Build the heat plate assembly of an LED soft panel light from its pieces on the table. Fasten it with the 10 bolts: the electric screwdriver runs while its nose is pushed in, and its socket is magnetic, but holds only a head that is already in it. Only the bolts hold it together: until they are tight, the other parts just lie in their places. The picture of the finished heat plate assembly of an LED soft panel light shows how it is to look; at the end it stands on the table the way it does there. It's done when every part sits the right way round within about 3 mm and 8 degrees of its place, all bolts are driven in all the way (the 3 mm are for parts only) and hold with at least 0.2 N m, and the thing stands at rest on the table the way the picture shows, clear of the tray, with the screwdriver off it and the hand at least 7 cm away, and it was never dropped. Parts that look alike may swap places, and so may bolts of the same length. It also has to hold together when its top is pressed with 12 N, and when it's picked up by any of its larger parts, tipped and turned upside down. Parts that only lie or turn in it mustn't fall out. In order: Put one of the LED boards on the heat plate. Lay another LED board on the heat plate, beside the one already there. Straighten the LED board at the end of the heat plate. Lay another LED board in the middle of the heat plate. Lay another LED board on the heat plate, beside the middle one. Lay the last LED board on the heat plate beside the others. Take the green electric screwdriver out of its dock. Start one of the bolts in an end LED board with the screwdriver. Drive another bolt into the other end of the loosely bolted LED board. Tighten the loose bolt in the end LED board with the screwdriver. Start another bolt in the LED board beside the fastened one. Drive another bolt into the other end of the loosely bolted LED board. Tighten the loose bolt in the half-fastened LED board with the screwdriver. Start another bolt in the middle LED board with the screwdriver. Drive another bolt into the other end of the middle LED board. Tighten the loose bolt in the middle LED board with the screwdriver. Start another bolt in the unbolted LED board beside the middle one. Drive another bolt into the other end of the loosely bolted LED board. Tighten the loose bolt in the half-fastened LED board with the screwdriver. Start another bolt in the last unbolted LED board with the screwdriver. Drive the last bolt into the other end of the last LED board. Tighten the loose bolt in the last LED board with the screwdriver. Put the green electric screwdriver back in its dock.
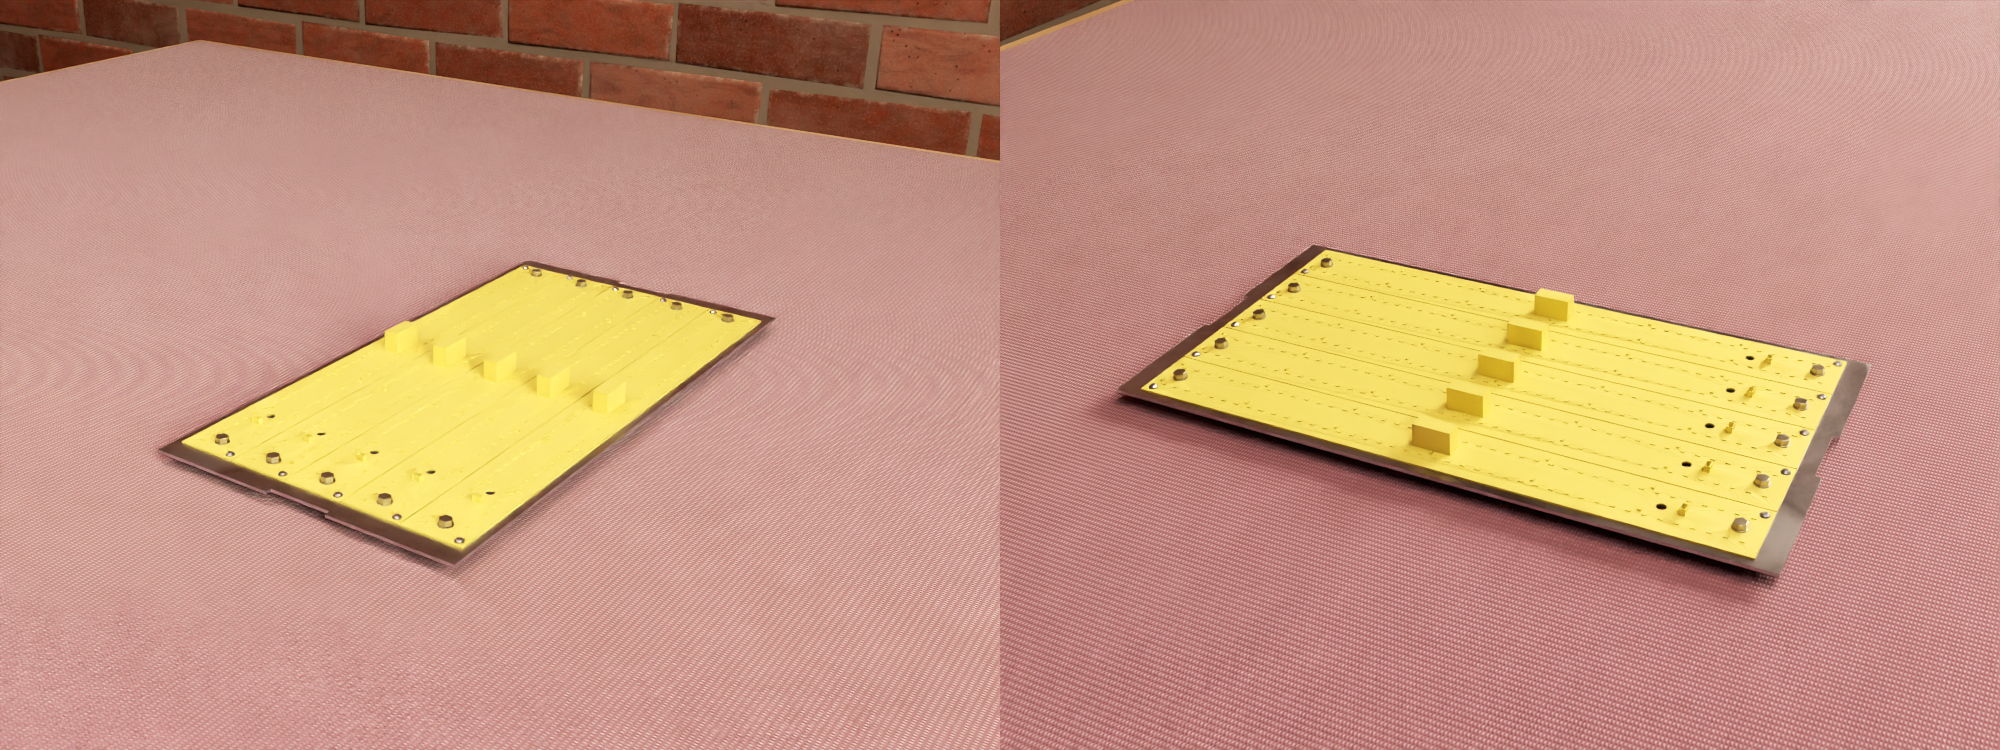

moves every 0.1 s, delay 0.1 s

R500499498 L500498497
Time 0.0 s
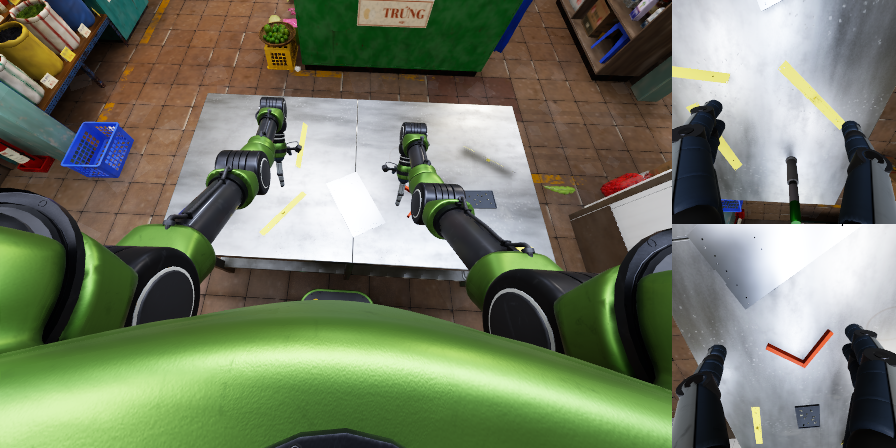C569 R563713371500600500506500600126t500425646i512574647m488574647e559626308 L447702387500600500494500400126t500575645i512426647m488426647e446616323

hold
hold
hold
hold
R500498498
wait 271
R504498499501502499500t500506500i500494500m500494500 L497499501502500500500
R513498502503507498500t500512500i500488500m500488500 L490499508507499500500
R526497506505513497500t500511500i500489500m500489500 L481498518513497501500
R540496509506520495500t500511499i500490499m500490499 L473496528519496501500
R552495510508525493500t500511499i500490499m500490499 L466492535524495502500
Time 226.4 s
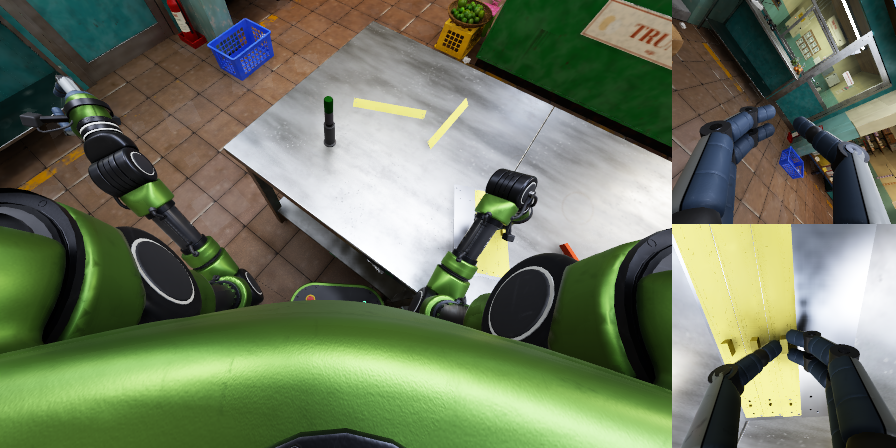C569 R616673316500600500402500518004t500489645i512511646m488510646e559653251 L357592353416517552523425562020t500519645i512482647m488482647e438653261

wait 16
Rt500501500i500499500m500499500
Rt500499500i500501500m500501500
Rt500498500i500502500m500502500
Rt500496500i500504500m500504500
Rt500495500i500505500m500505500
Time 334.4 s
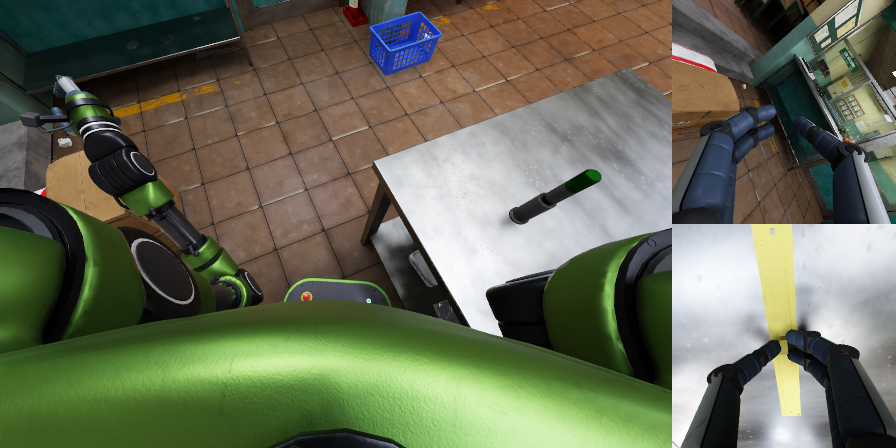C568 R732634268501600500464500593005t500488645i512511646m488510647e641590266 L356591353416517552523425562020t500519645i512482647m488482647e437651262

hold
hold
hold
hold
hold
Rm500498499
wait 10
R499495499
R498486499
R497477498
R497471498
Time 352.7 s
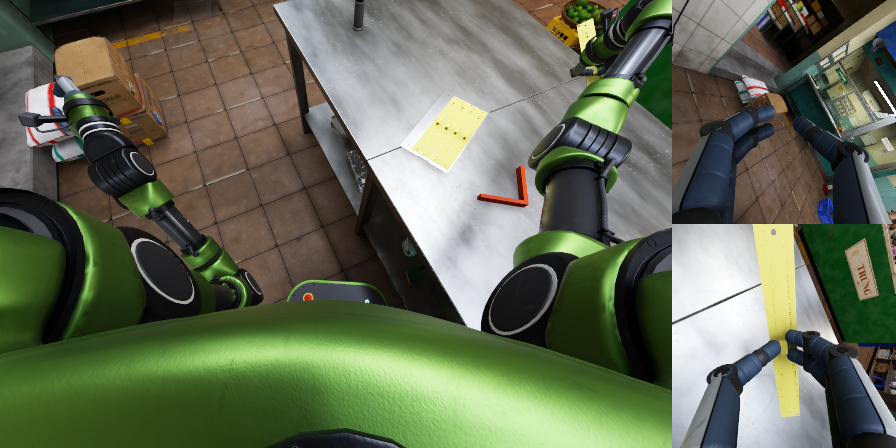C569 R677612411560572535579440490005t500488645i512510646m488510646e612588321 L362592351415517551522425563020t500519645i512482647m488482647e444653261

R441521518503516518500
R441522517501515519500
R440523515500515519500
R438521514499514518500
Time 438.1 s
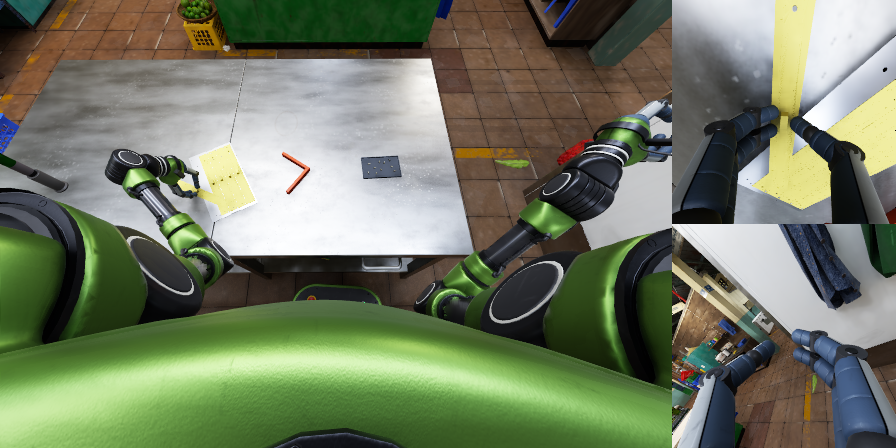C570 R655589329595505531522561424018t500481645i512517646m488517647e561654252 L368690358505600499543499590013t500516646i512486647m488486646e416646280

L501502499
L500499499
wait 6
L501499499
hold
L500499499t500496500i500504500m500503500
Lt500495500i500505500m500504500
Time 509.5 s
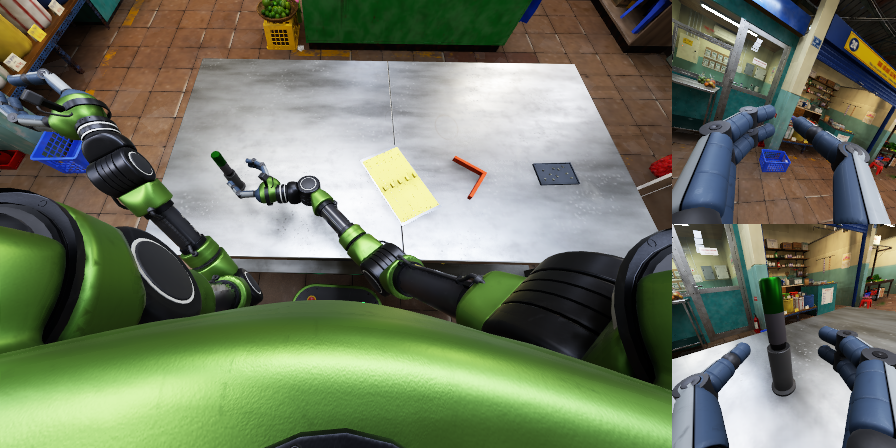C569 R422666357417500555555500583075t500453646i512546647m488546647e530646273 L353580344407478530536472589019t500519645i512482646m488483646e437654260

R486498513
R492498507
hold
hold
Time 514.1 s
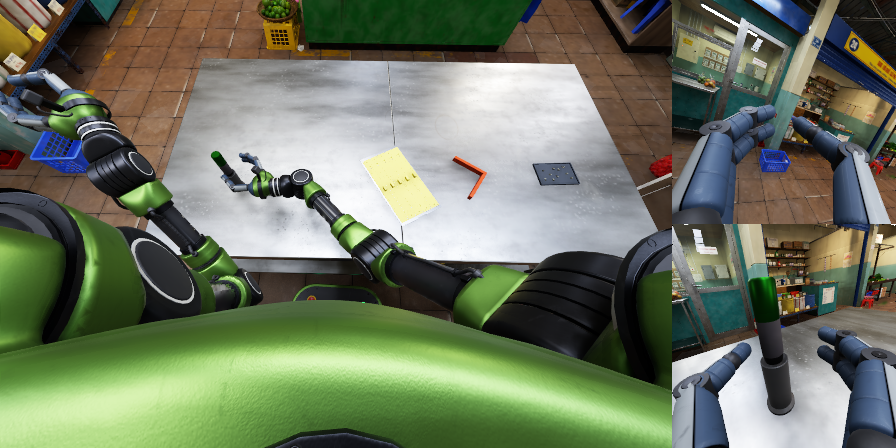C569 R417666361417501555555500583070t500456646i512543647m488543647e525641280 L353580344407478530536472589019t500519645i512482646m488483646e437654260

R485499496t500516497i500488498m500488498
R484499498500500498500t500528492i500478495m500478495
R486500501t500535488i500471493m500471493
R489500503t500491503i500505502m500505502
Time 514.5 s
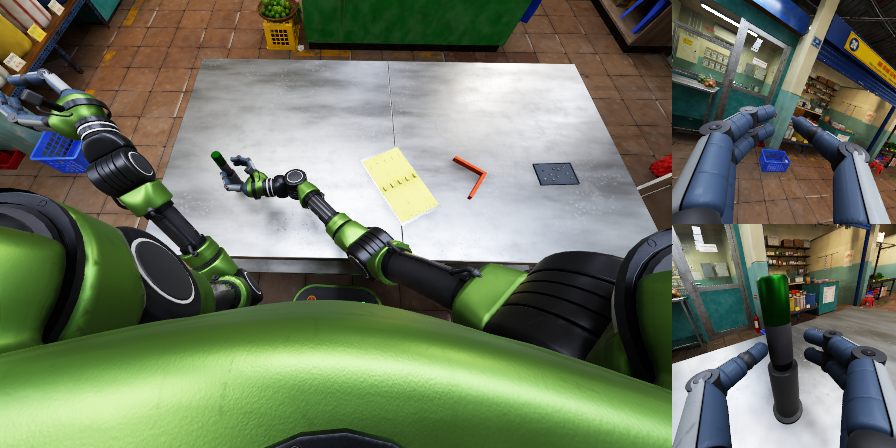C569 R412666361417502555555500583028t500479641i512524644m488524644e522640281 L353580344407478530536472589019t500519645i512482646m488483646e437654260

R494500503500500499500t500479506
Rt500476506i500516503m500517504
Rt500490502i500506501m500506501
Rt500500499i500501500
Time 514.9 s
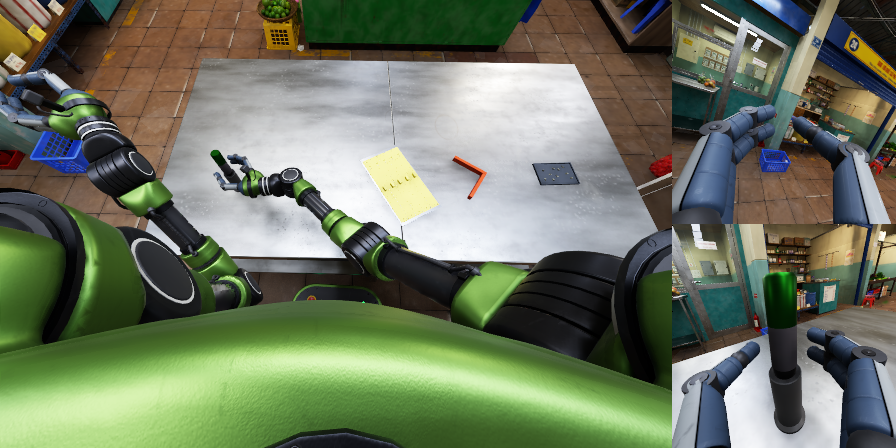C569 R409666362417503555555499584056t500462646i512535647m488535647e519637284 L353580345407478530536472589019t500519645i512482646m488483646e437654260

Rt500504499m500499499
hold
hold
hold
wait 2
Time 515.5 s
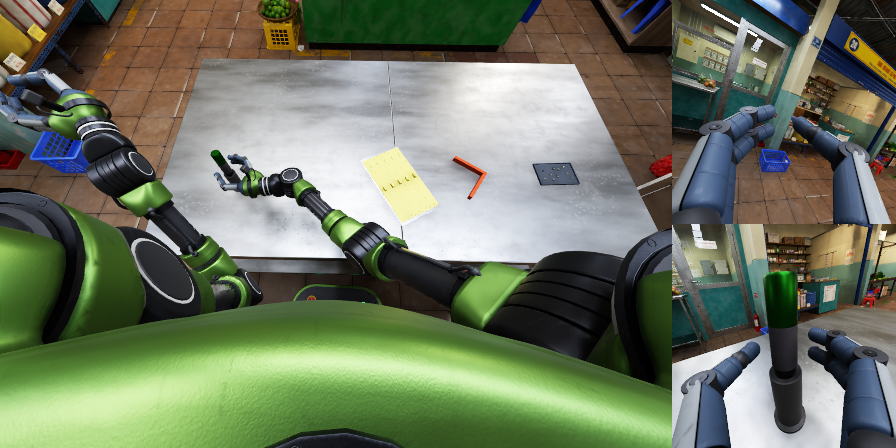C569 R409666362417503555555499584053t500465645i512535647m488534646e519637283 L353580344407478530536472589019t500519645i512482646m488483646e437654260

R501499499
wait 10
Rt500501500i500499500m500499500
R501498499498500500500t500505500i500495500m500495500
R502498498495500499500
R502498498494500498500t500505500i500495500m500495500
R502498498t500504499i500496499
Rt500511497i500491498m500492498
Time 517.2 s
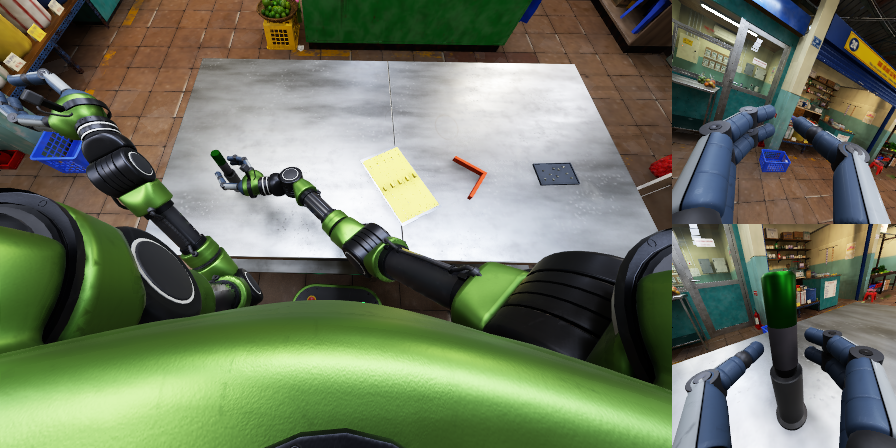C569 R410666362417505555555502584045t500469646i512531647m488530646e520638283 L353580344407478530536472589019t500519645i512482646m488483646e437654260

Rt500501500i500499500m500499500
Rt500497501
Rt500502502i500497501m500497501
Rt500504500
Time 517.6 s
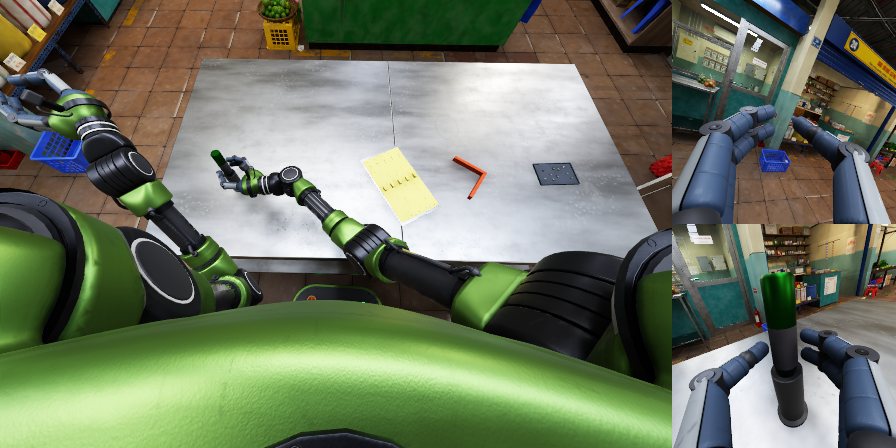C569 R410666362417508555555503583036t500473645i512526646m488526646e520638283 L353580344407478530536472589019t500519645i512482646m488483646e437654260

Rt500505500i500495500
Rt500505500i500495500m500495500
Ri500495500m500495500
Rt500499500i500499500m500495500
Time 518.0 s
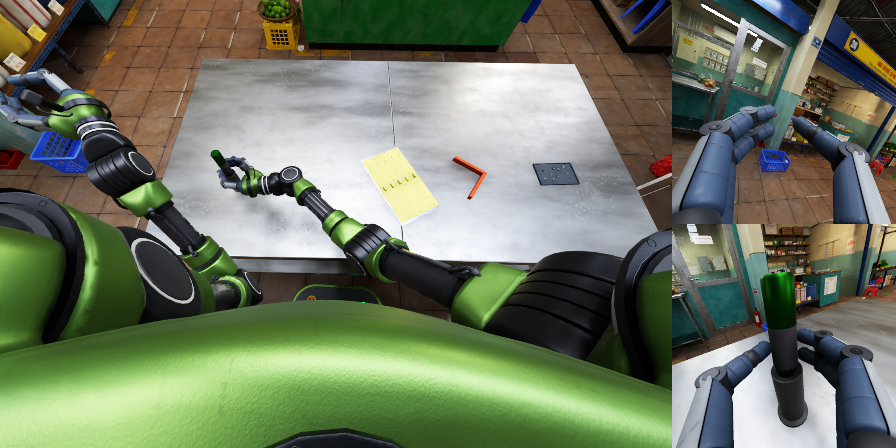C569 R410666362417508555555503583026t500478646i512522647m488522647e520638283 L353580344407478530536472589019t500519645i512482646m488483646e437654260

Rt500506498i500495498m500496499
Rt500515494i500489496m500490496
Rt500523491i500483494m500485494
Rt500522491i500483494m500484494
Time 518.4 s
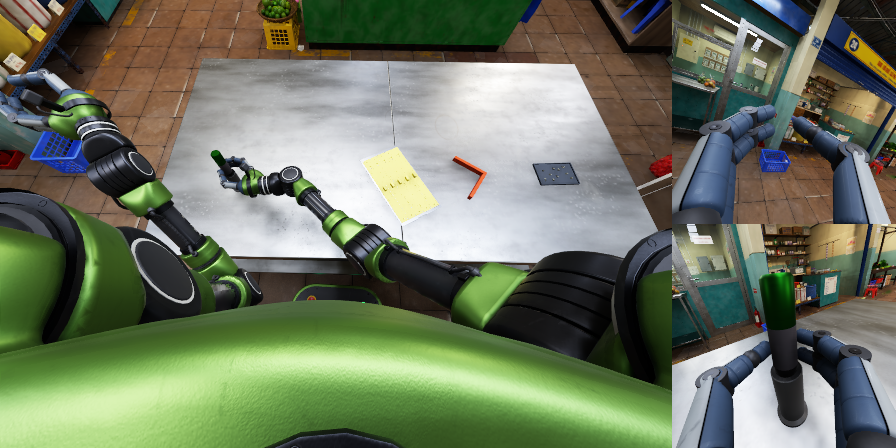C569 R410666362417508555555503583024t500479645i512520647m488520647e520638283 L353580344407478530536472589019t500519645i512482646m488483646e437654260

Rm500483494
Rt500521491i500482494
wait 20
Rt500514495i500488496m500489496
Rt500503499i500497499m500497499
Rt500499500i500501500m500501500
Rt500498500i500502500m500502500
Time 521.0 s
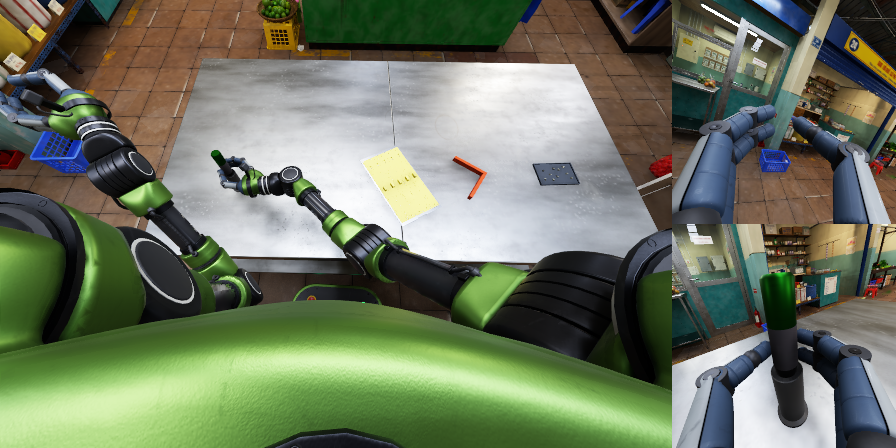C569 R410666362417508555555503583025t500479645i512521647m488521647e520638283 L353580344407478530536472589019t500519645i512482646m488483646e437654260

Rt500497500i500503500m500503500
Rt500495500i500506500m500505500
Rt500492500i500507500m500507500
Rt500494500i500506500m500506500
hold
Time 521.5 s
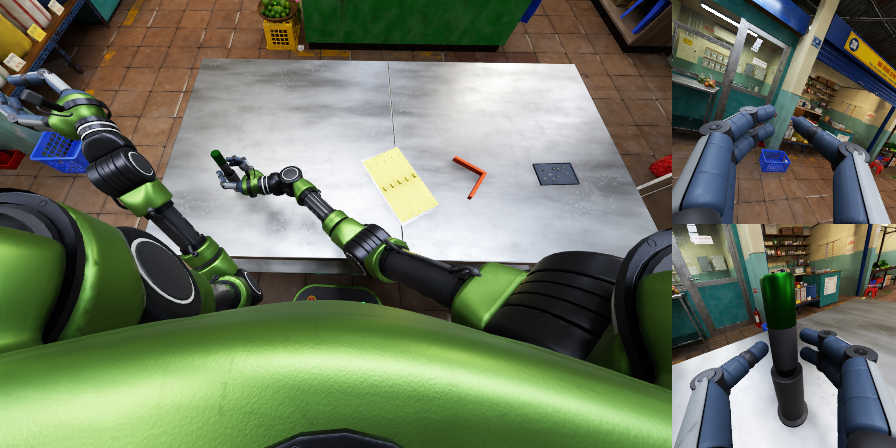C569 R410666362417508555555503583037t500473645i512527647m488526647e520638283 L353580344407478530536472589019t500519645i512482646m488483646e437654260

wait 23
Rt500501501i500498500m500498500
R502499498500500501500t500503499i500497499m500497499
R503499498501500503500t500510498i500492498m500492498
Rt500501500i500499500m500499500
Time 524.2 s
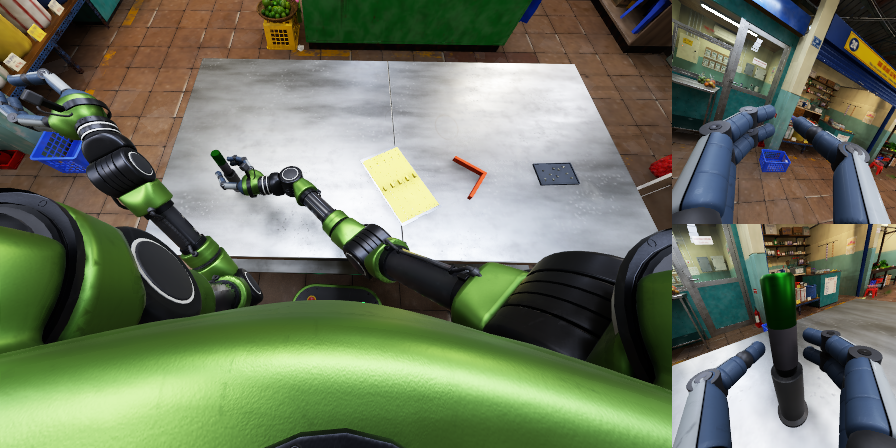C569 R410666361417507555555503583039t500471645i512528646m488528646e520638283 L353580344407478530536472589019t500519645i512482646m488483646e437654260

hold
R501498499501500501500m500503501
hold
Rt500499500
hold
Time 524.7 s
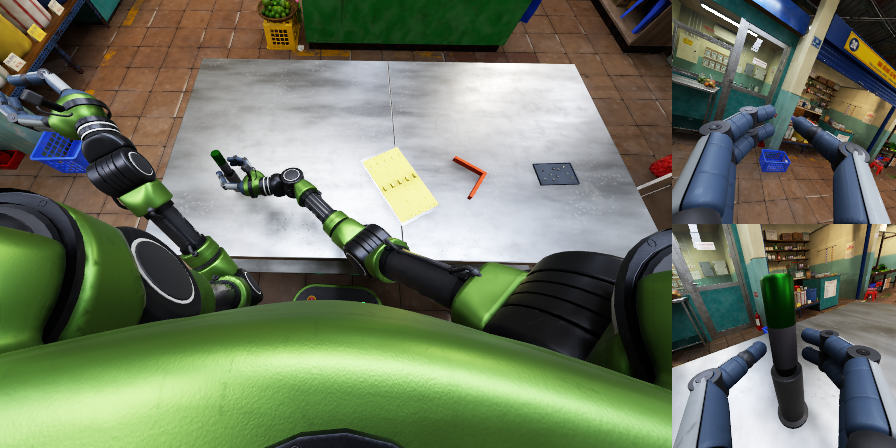C569 R410666361416505555555504583038t500472645i512527646m488527646e520638283 L353580344407478530536472589019t500519645i512482646m488483646e437654260

Rt500505500i500495500m500495500
Rt500505500
Ri500495500m500495500
Rt500505500i500495500m500495500
Ri500495500m500495500
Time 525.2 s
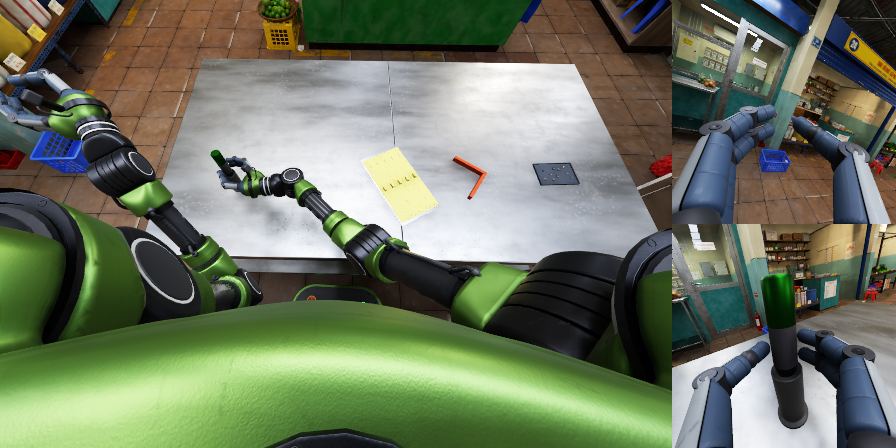C569 R410666361416505555555503584030t500476645i512523647m488523646e520638283 L353580344407478530536472589019t500519645i512482646m488483646e437654260

Rt500505500i500495500m500495500
Rt500505498i500496498m500496498
Rt500514494i500490496m500490496
Rt500521491i500484494m500484494
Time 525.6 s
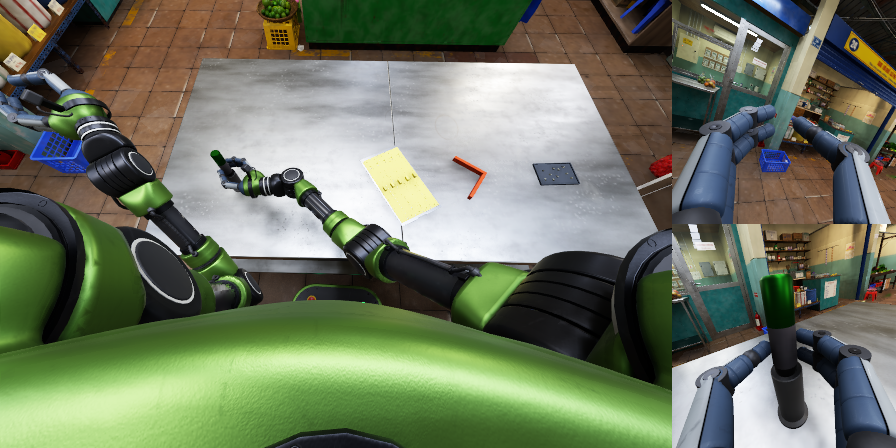C569 R410666361416505555555503583025t500478645i512520647m488521647e520638283 L353580344407478530536472589019t500519645i512482646m488483646e437654260

Rt500521491i500483494m500483494
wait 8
Rm500483494
hold
hold
hold
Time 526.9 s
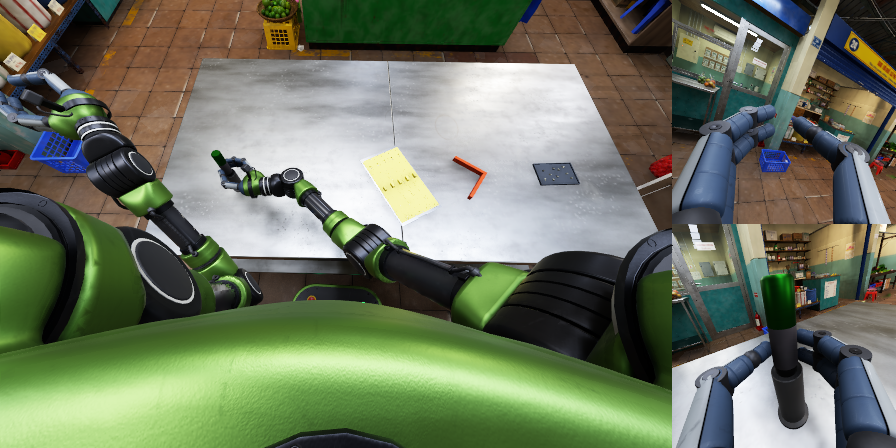C569 R410666361416504555555504583023t500480644i512520646m488520646e520638283 L353580344407478530536472589019t500519645i512482646m488483646e437654260

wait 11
R501493499
R500484500
R500474500
R501466500i500482494
R503463499
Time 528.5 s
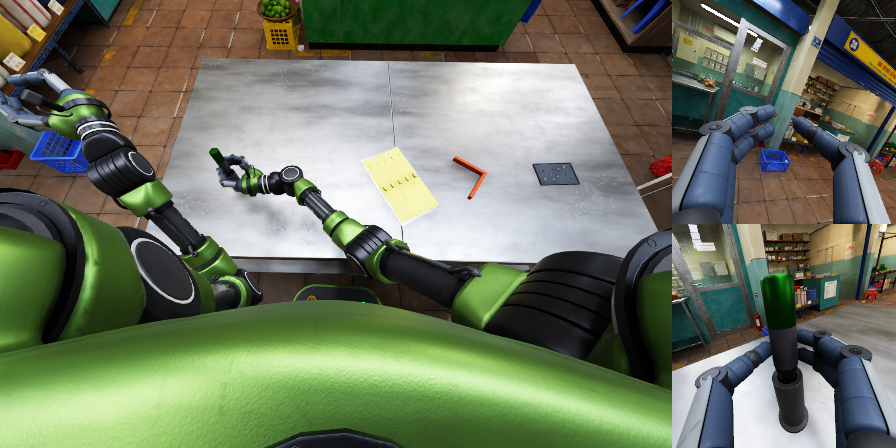C569 R410662361416505555555504583023t500480644i512520646m488520646e521639282 L353580344407478530536472589019t500519645i512482646m488483646e437654260

R504461498
R503463498t500519492
R502464498
R500466499
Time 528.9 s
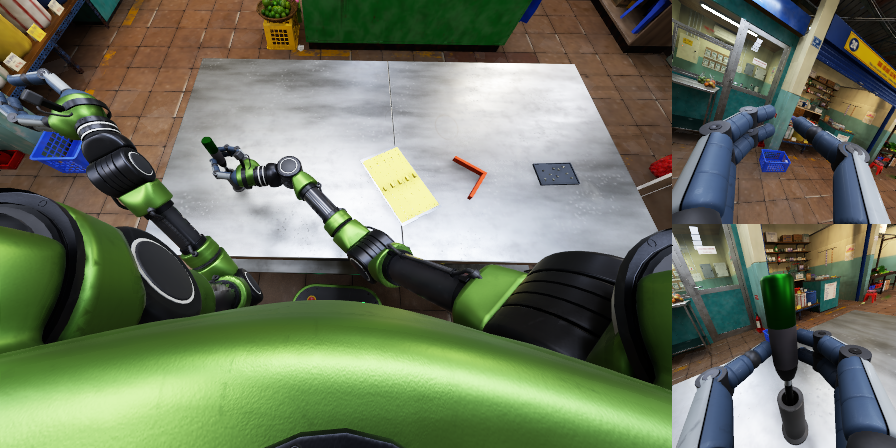C569 R411650361416505555555503583023t500480644i512520646m488520646e523641280 L353580344407478530536472589019t500519645i512482646m488483646e437654260

R499470498
R499478498
R500487498
hold
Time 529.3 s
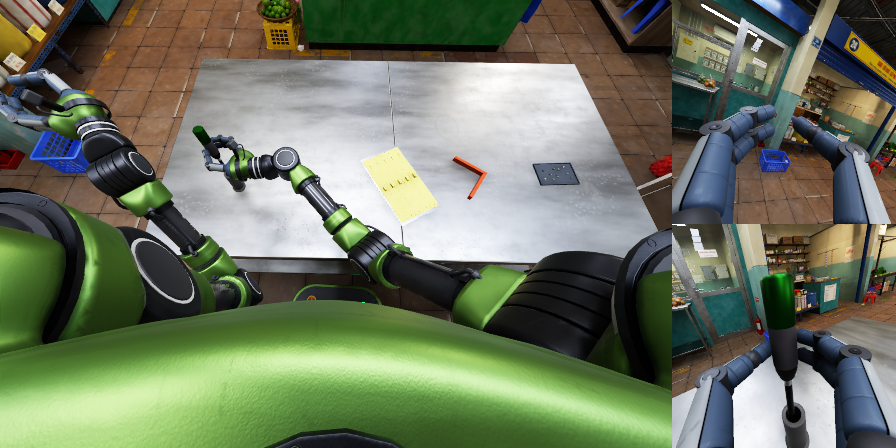C569 R410641361416505555555504583023t500480644i512520646m488520646e523641279 L353580344407478530536472589019t500519645i512482646m488483646e437654260

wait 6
Rm500482493
hold
Ri500482493
hold
Rt500519493
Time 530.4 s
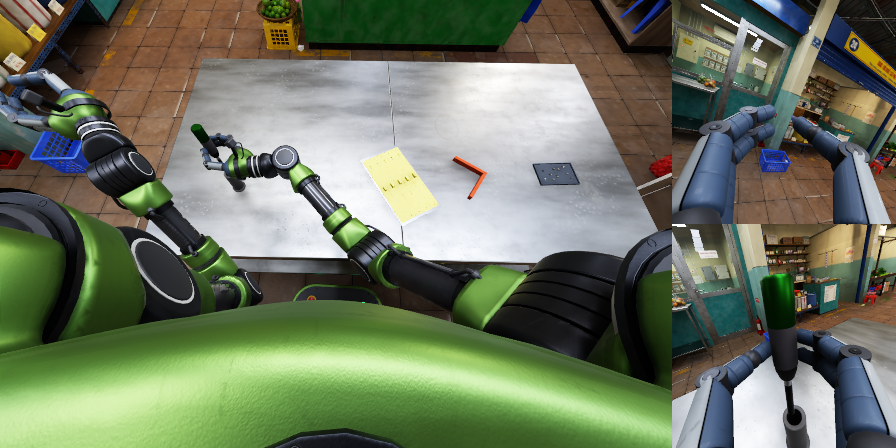C569 R410639361416505555555504584023t500480644i512520646m488520646e523641279 L353580344407478530536472589019t500519645i512482646m488483646e437654260

hold
hold
Rm500483494
Ri500483494
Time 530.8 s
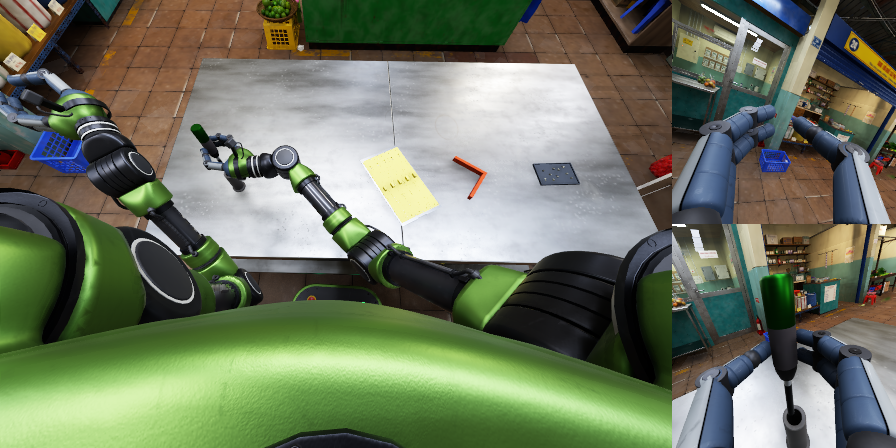C569 R410639361416505555555504584023t500479645i512520646m488520646e523641279 L353580344407478530536472589019t500519645i512482646m488483646e437654260

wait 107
Ri500482493
hold
hold
hold
hold
hold
hold
hold
hold
hold
hold
hold
hold
hold
hold
hold
hold
hold
R501494499 L501495499e500496501
R501487499e499488501 L501487499e500488501
R501478499e499479501 L501478498e500479500
R501473498e500473501 L502473498e500474500
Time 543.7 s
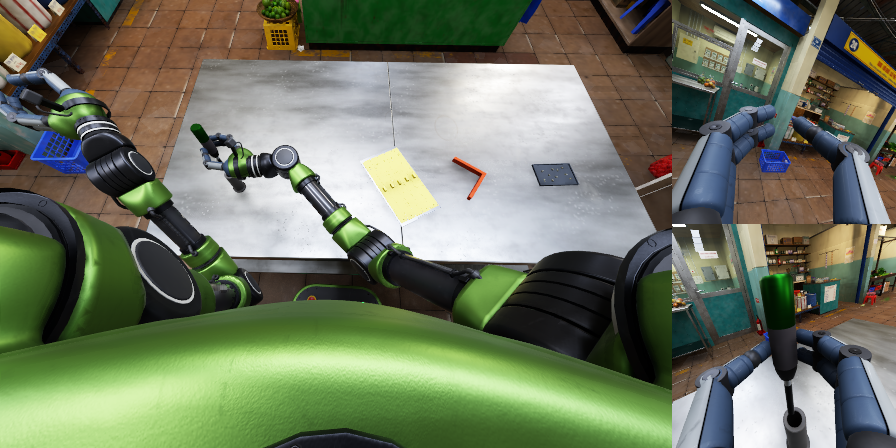C569 R410638361416505555555504584023t500479645i512520646m488520646e523641279 L353579344407478530536472589019t500519645i512482646m488483646e437654260

R501474498e500474500 L502474498e500475500
R501481498 L502482499
L501491499
hold
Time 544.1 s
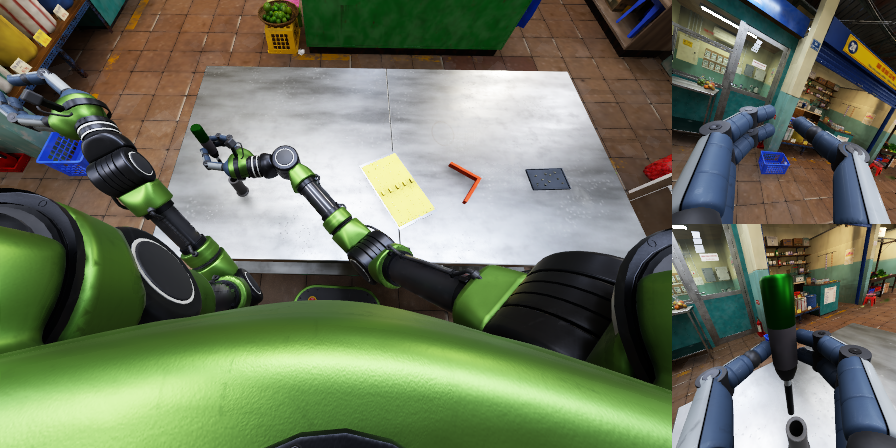C569 R411638361416505553554503584023t500479645i512520646m488520646e524640281 L354579343407478529534472590019t500519645i512482646m488483646e439653260

hold
hold
hold
hold
hold
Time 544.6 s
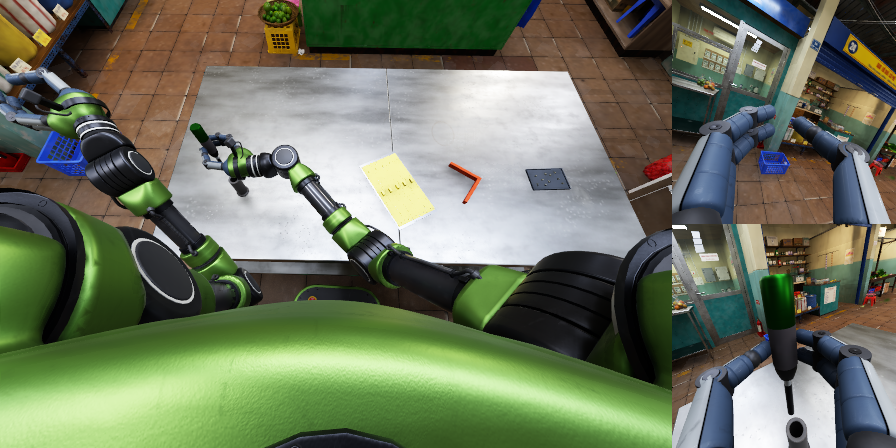C569 R411638361416505553554504584023t500479645i512520646m488520646e524640281 L354579343407478529534472590019t500519645i512482646m488483646e439653260

hold
B500497500
B500489500
B500477500
B500465500
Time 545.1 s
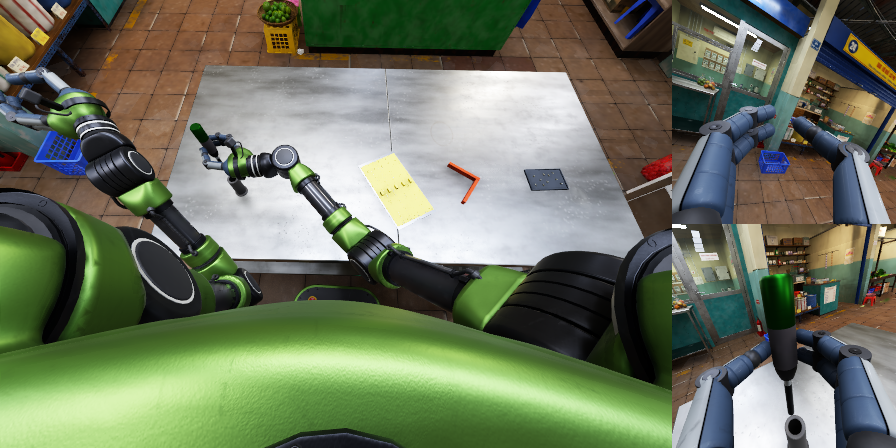C569 R412638361416505553554503584023t500479645i512519646m488520646e526640281 L355579343407479529534472590019t500519645i512482646m488483646e441653260

B500455500
B500447499
B500440499
R500499499 B500436500
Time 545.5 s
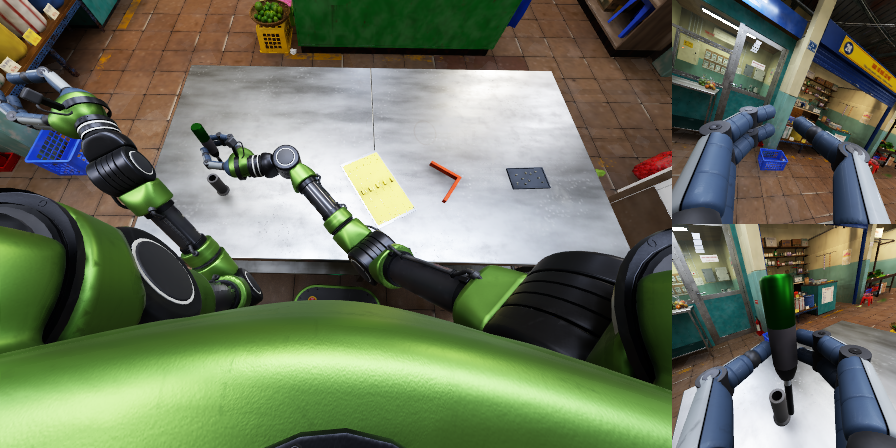C569 R407637362416504554554504584023t500479645i512519646m488520646e521640282 L351578345407478529534472590019t500519645i512482646m488483646e435653262

B500433500
B500432500
B500433500
B500436500
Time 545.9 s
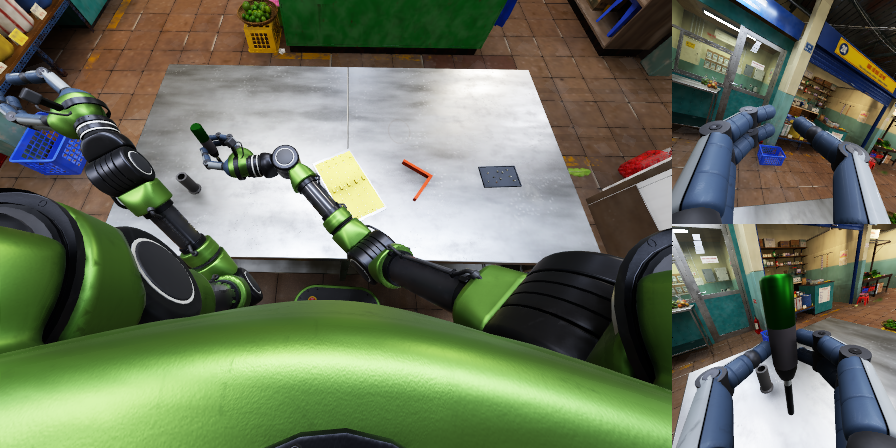C569 R407637362415505553553504585023t500479645i512519646m488520646e522639283 L351577343406478528533472590019t500519645i512482646m488483646e437652261

B500442499
B500449499
B500458500
B500468500
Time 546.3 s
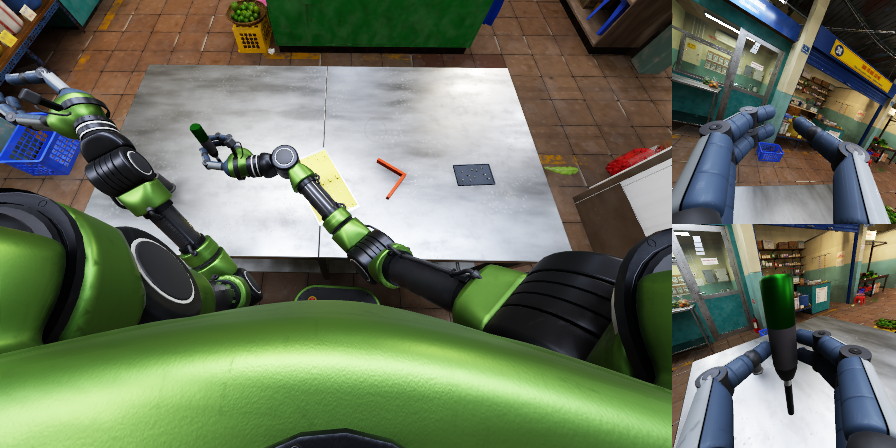C569 R413635359416504554554504584023t500479645i512519646m488520646e523638279 L356576341407478529534472590019t500519645i512482646m488483646e438651258

B500479500
hold
hold
hold
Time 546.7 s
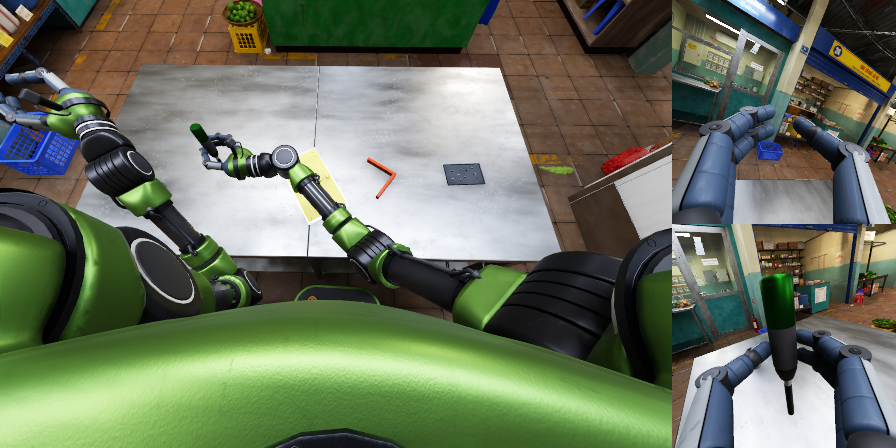C569 R409639359416504553554504584023t500479645i512519646m488520646e522641279 L353579342407478529534472590019t500519645i512482646m488483646e437655259

hold
hold
hold
hold
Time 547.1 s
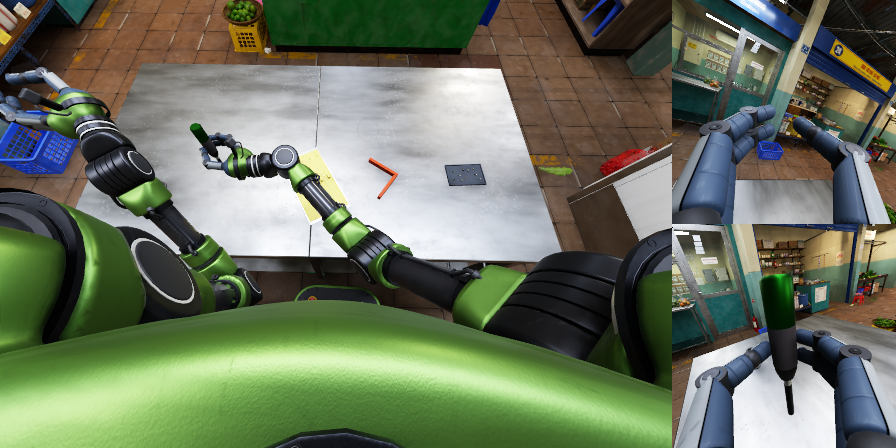C569 R412638362416505554554504584023t500479645i512519646m488520646e525640281 L355578345407478529535472590019t500519645i512482646m488483646e439653261

hold
hold
hold
hold
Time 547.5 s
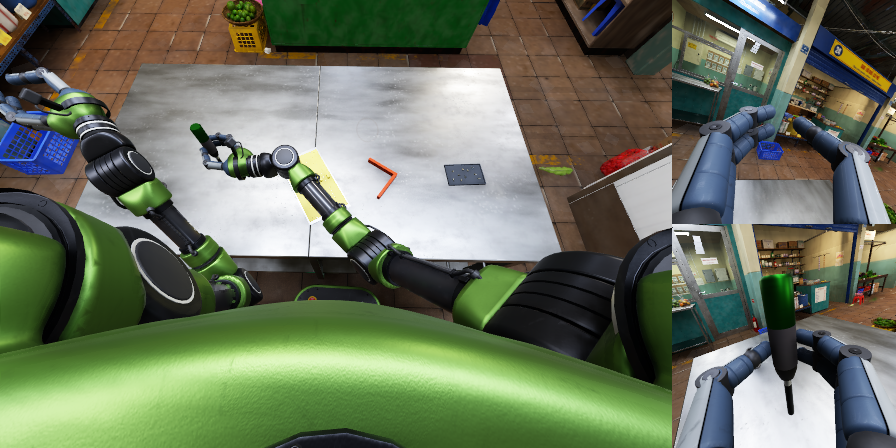C569 R410639359416505554554504584023t500479645i512519646m488520646e524641279 L353580342407478529534472590019t500519645i512482646m488483646e438655259

hold
hold
hold
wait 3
R505495499
